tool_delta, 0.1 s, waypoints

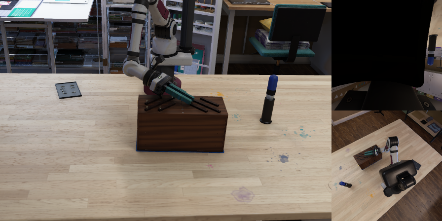R 109 634 1254, 85 29 -43, 46 -1 89, 13. Camera 808, 2 48 88, 100 -4 0

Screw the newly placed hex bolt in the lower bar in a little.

R498500499500500500500
